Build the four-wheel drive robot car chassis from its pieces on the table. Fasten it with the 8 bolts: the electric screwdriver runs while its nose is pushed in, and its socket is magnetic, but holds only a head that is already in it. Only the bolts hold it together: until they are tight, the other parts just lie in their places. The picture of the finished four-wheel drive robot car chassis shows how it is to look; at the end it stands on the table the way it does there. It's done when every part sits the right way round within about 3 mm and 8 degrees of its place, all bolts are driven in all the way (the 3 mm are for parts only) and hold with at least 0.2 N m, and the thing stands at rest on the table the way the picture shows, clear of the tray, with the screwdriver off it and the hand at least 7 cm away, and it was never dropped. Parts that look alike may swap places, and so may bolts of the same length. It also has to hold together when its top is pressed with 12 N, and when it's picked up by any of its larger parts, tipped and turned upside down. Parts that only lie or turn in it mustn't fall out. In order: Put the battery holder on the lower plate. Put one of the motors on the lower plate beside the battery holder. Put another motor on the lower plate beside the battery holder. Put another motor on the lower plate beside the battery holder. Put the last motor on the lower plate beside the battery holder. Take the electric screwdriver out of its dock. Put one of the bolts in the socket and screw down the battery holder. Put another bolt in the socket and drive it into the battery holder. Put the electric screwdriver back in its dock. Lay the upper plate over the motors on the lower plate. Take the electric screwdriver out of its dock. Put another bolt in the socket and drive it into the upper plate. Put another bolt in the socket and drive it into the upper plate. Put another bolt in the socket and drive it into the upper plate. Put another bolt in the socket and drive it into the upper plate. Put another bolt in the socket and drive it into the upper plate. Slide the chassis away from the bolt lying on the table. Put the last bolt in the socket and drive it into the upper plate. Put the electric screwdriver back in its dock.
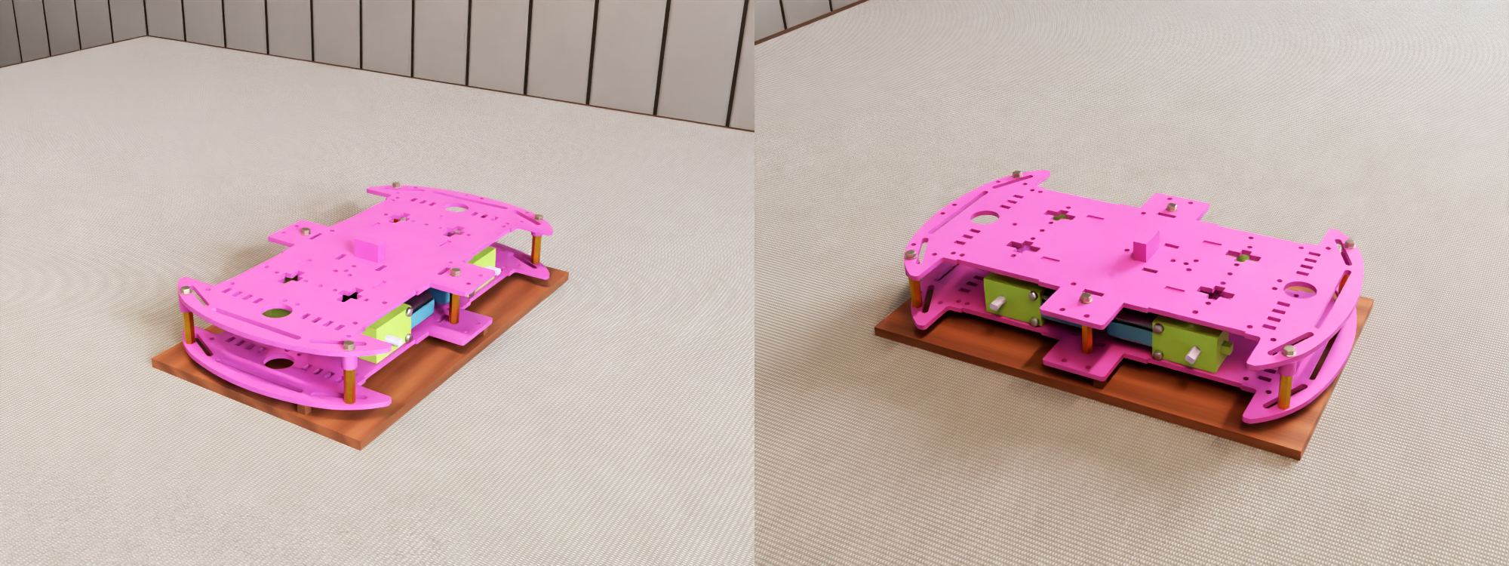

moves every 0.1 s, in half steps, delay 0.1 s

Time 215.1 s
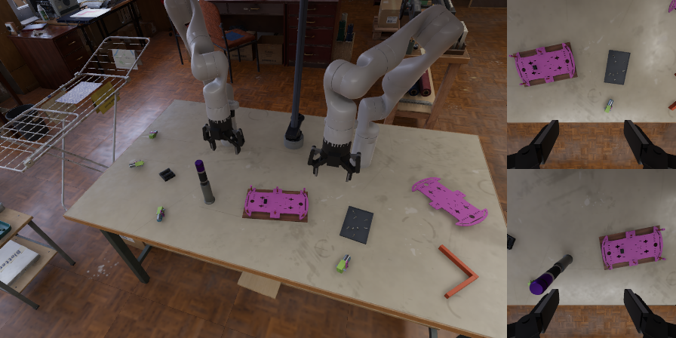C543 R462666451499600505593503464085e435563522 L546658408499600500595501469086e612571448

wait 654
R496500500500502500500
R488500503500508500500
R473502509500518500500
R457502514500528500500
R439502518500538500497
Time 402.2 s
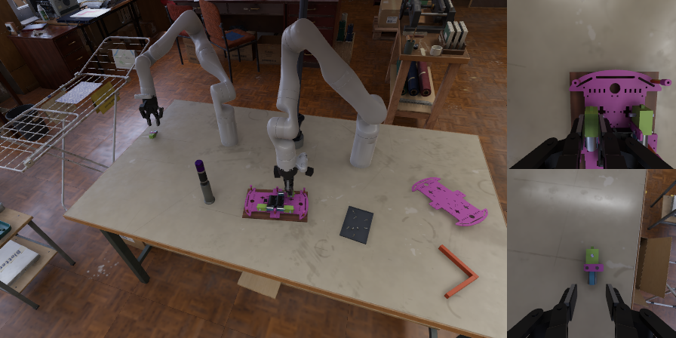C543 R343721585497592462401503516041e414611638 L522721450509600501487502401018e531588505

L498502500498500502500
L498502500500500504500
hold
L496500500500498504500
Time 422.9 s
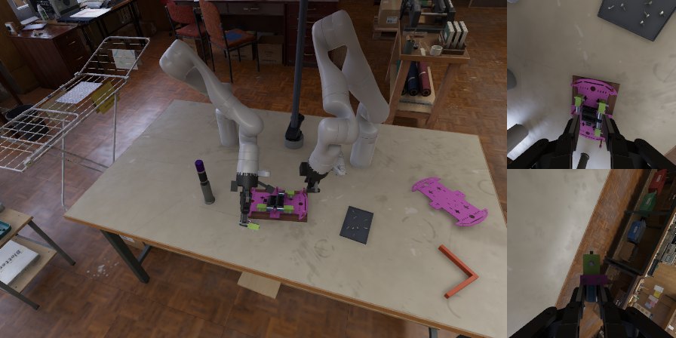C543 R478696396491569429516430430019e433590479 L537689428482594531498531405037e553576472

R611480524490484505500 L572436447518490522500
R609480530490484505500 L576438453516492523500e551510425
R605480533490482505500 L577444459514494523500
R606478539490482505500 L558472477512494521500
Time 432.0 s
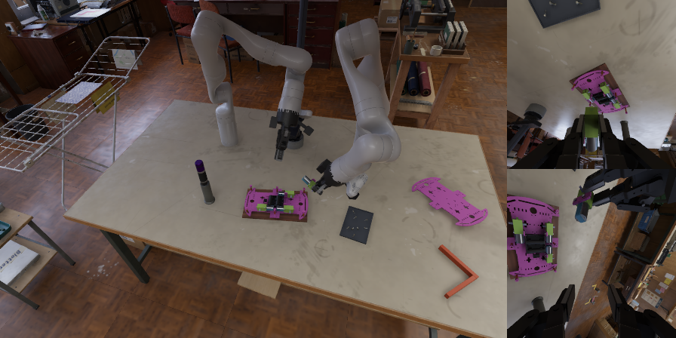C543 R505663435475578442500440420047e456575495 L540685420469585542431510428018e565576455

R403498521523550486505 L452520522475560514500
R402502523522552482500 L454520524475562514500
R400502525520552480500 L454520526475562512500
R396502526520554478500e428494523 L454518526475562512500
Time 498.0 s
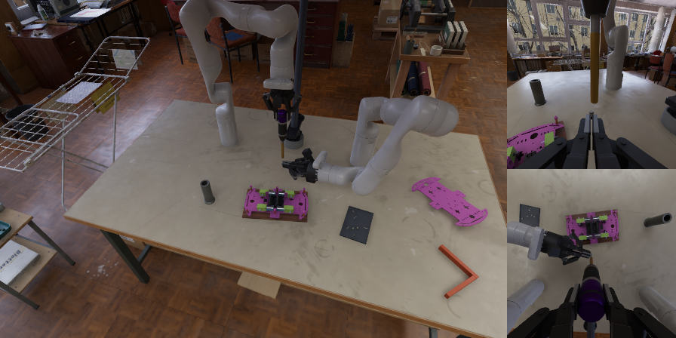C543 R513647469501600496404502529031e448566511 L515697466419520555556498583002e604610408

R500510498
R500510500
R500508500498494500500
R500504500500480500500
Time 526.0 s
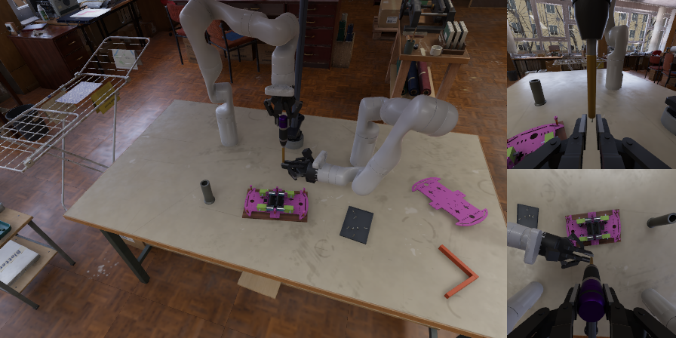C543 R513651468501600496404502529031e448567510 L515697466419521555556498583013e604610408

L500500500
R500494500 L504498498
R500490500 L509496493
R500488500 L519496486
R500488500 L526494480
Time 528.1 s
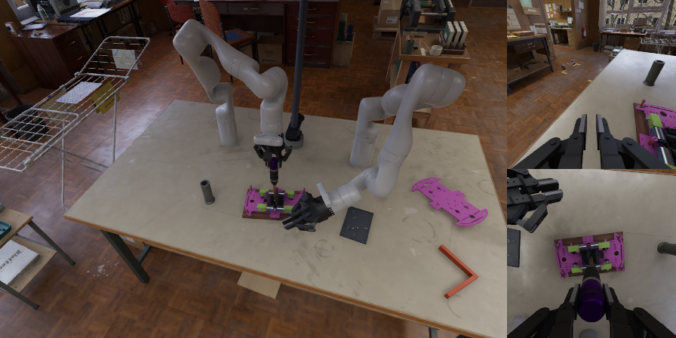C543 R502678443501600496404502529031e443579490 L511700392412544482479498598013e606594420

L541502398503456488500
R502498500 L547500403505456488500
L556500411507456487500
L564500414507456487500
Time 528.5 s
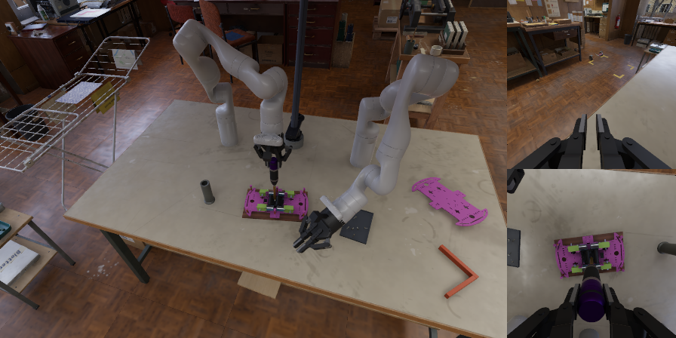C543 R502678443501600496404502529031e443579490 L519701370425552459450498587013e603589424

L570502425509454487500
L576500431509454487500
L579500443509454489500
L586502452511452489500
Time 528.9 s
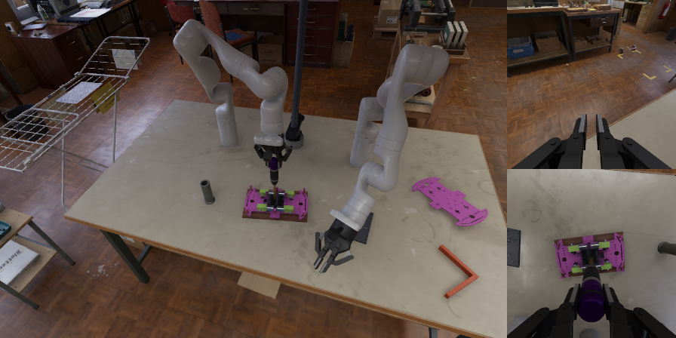C543 R503678443501600496404502529031e443579490 L534701353446561442426498567013e598584430

L589500464513452491500
L592498472513450491500
L593502485513450493500
L590502498516450495500
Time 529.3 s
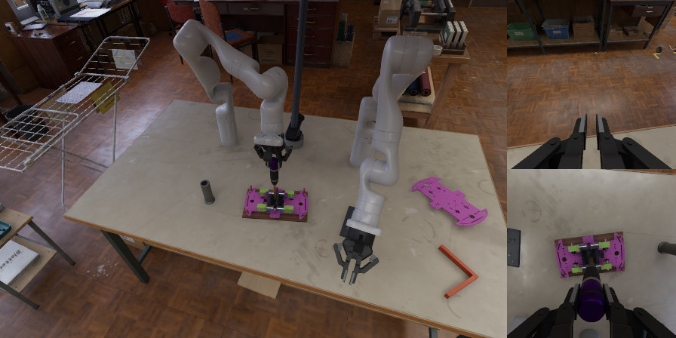C543 R503678443501600496404502529031e443579490 L554701344471569433407498538013e589580436

L595500509516446495500
L592500520516446495500
L587500534518444496500
L587498546518442500500
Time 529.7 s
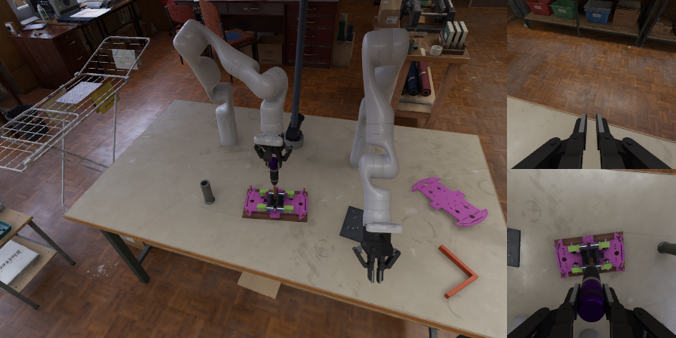C543 R503678443501600496404502529031e443579490 L573702346498577436400498502013e577578444

L578498561518440502500
L575504573520438502500e437508536
L560504587520438504500
L555504597519434506500
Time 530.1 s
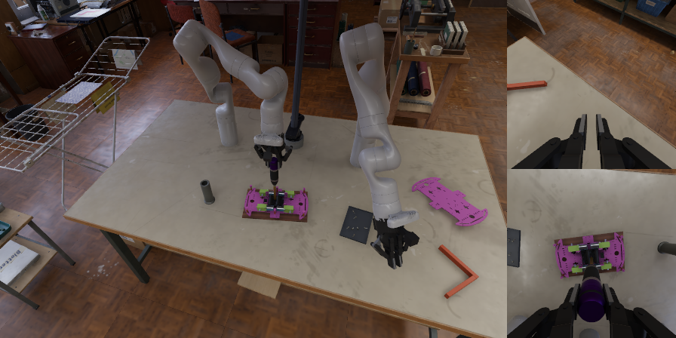C543 R503678443501600496404502529031e443579490 L591701357519585450408498461013e566578452

L540504603517434510500
L524504604517434512500
L508504606515434515500
L496504605513434515500
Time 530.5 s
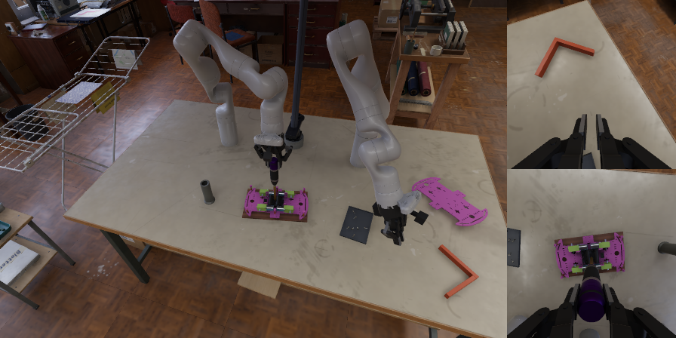C543 R503678443501600496404502529031e443579490 L600702379530591473436498423013e559578458

L485504602512434517500
L476504595512436517500
L468502585508436519500
L459502576506436520500
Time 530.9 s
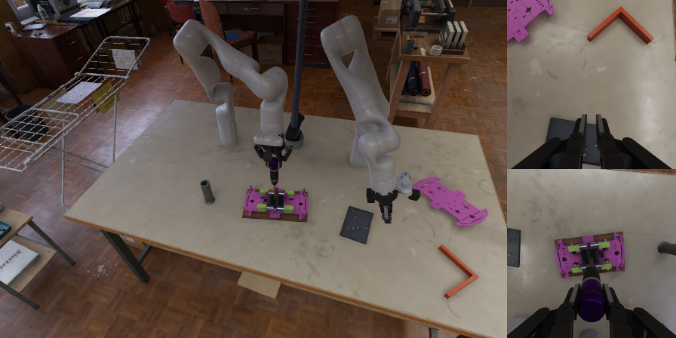C543 R503678443501600496404502529031e443579490 L597703400526596493478499402013e556577464

L454508564502434520500
L451518555500436520500
L454536542498438520500e486508499
L455552530496440518500
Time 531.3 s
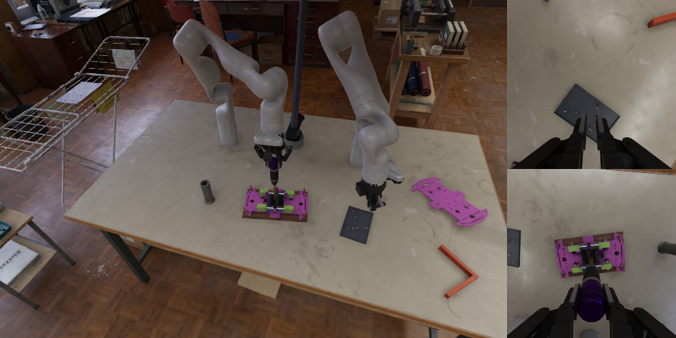C543 R503678443501600496404502529031e443579490 L588705415512599502525499403013e555575469

L466564521495452514500
L477566512495466511500
L489556507499480506500
L496540502498490504500
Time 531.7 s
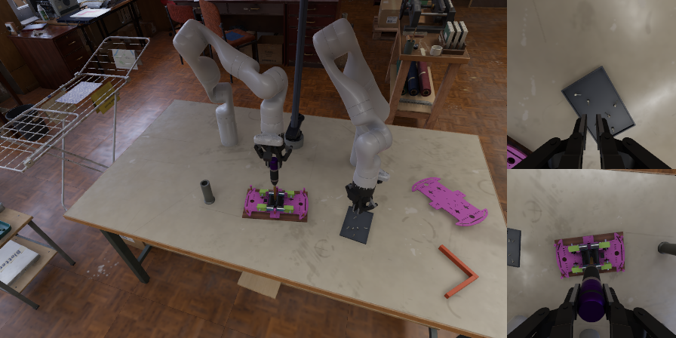C543 R503678443501600495404502529031e443579490 L579717420501600501557500418013e551580464

L500522502
L500508502
hold
hold
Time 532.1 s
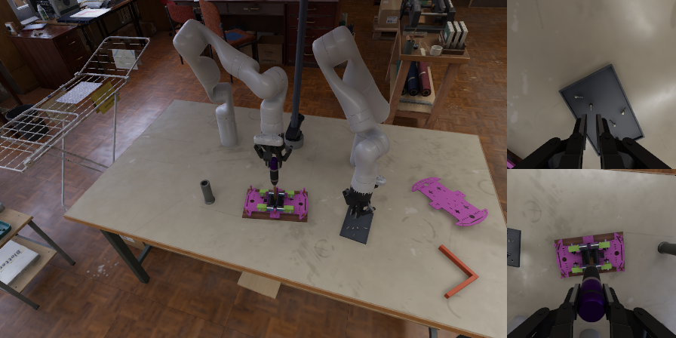C543 R503678443501600495404502529031e443579490 L579723421499600500561501421013e551582460

hold
hold
hold
hold
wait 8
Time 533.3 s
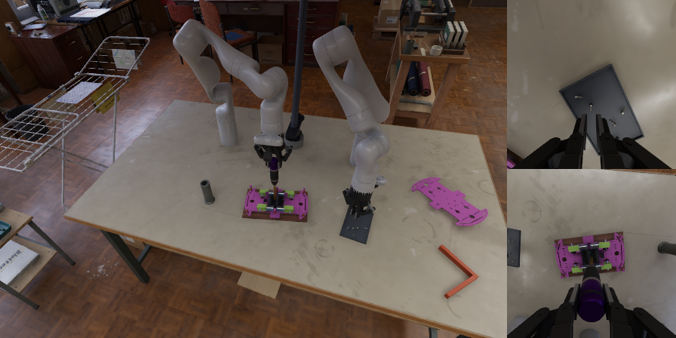C543 R503678443501600496404502529031e443579490 L579723421499600500561501420013e551582460

hold
hold
hold
hold
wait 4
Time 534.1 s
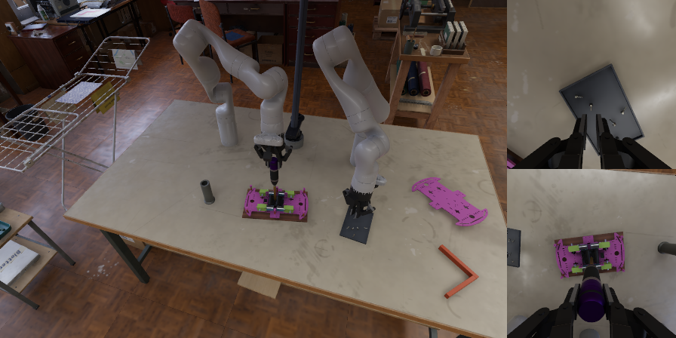C543 R503678443501600496404502529031e443579490 L579723421499600500561501420013e551582460

hold
hold
hold
hold
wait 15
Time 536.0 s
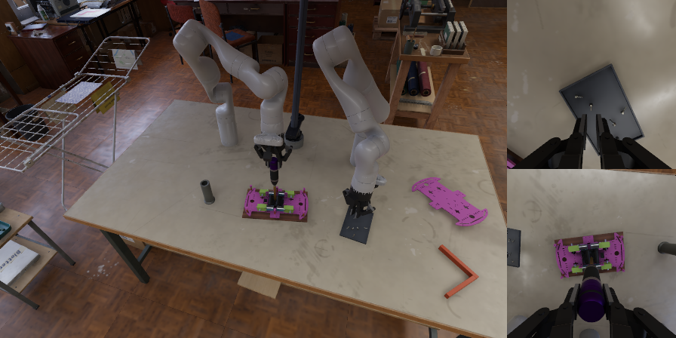C543 R503678443501600496404502529031e443579490 L579723421499600500561501420013e551582460

hold
hold
hold
hold
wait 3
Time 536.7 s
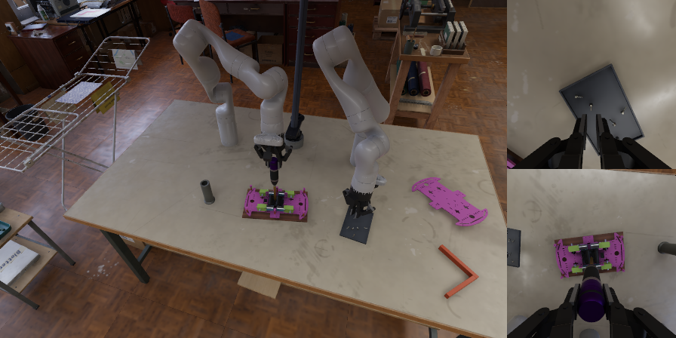C543 R503678443501600496404502529031e443579490 L579723421499600500561501420013e551582460

hold
hold
hold
hold
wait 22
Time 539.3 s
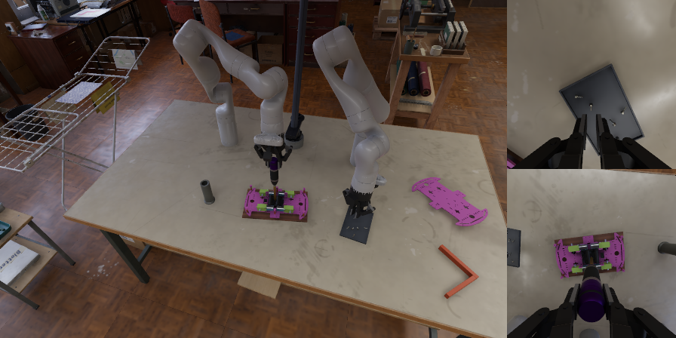C543 R503678443501600496404502529031e443579490 L579723421499600500561501420013e551582460

hold
hold
hold
hold
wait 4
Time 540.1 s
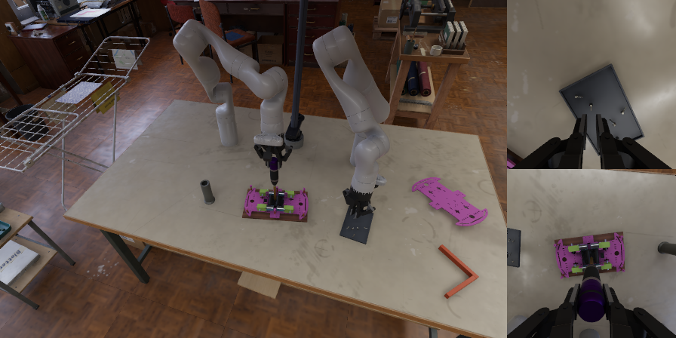C543 R503678443501600496404502529031e443579490 L579723421499600500561501420013e551582460

hold
hold
hold
hold
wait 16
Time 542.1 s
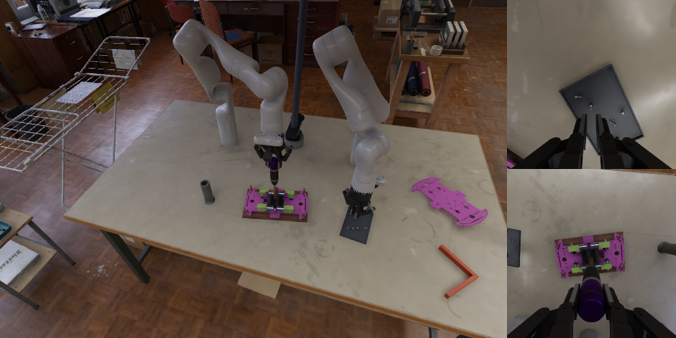C543 R503678443501600496404502529031e443579490 L579723421499600500561501420013e551582460

hold
hold
hold
hold
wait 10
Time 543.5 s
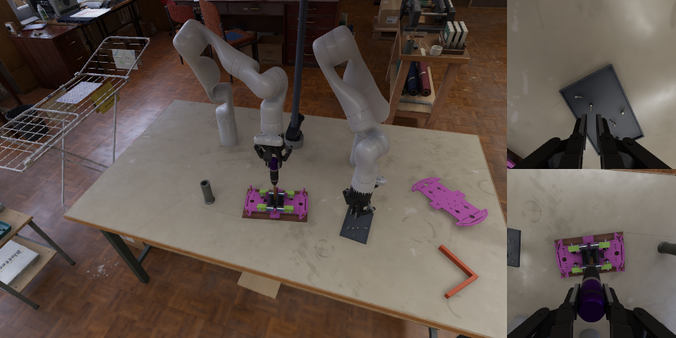C543 R503678443501600496404502529031e443579490 L579723421499600500561501420013e551582460

hold
hold
hold
hold
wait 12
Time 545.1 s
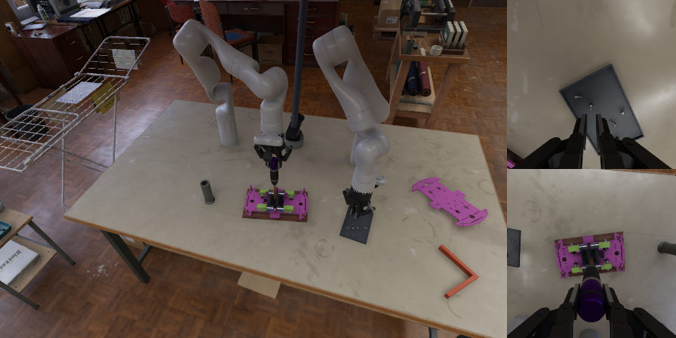C543 R503678443501600496404502529031e443579490 L579723421499600500561501420013e551582460

hold
hold
hold
hold
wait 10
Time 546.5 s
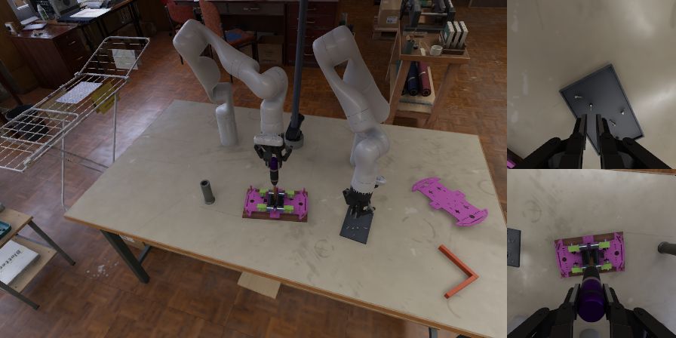C543 R503678443501600496404502529031e443579490 L579723421499600500561501420013e551582460

hold
hold
hold
hold
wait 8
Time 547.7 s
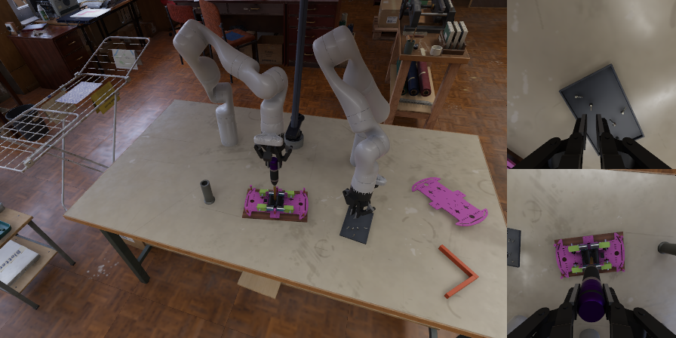C543 R503678443501600496404502529031e443579490 L579723421499600500561501420013e551582460

hold
hold
hold
hold
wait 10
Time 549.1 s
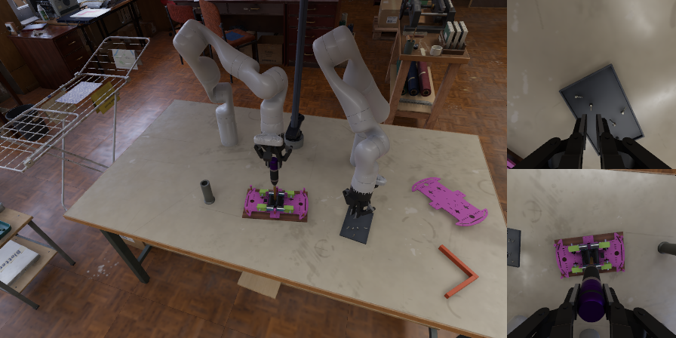C543 R503678443501600496404502529031e443579490 L579723421499600500561501420013e551582460

hold
hold
hold
hold
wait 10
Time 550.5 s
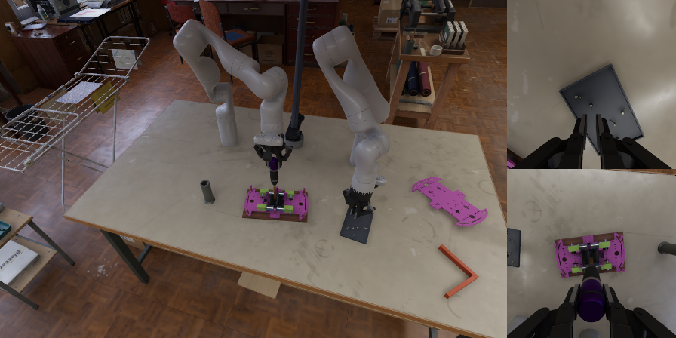C543 R503678443501600496404502529031e443579490 L579723421499600500561501420013e551582460

hold
hold
hold
hold
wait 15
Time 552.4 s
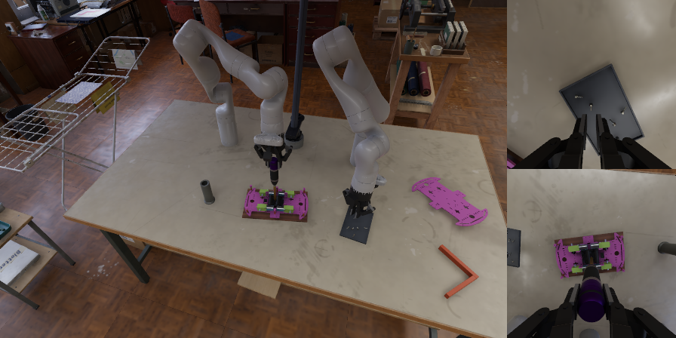C543 R503678443501600496404502529031e443579490 L579723421499600500561501420013e551582460

hold
hold
hold
hold
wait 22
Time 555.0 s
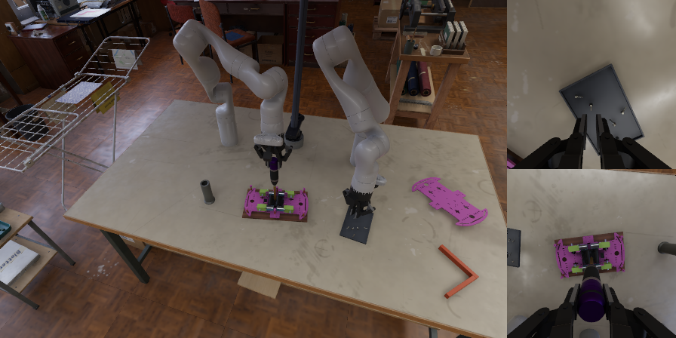C543 R503678443501600496404502529031e443579490 L579723421499600500561501420013e551582460

hold
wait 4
L500500500500500500503
R500500498 L500506500500500500503
R499504494 L500512500500500500497
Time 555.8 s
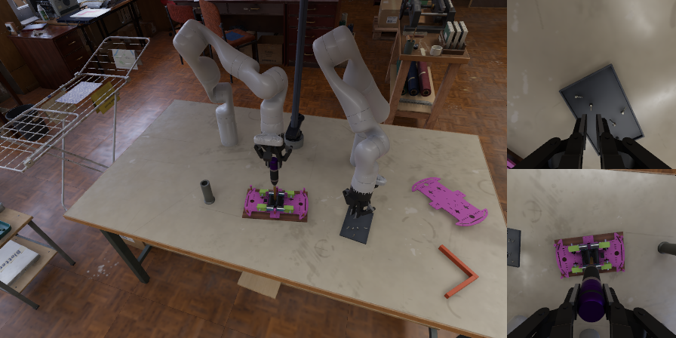C543 R503678443501600496404502529031e443579490 L579723421499600500561501420013e551582460

R499508494 L500520500
R500510498 L498522500500502500497
R500508500 L500522500
R500506500 L500518500
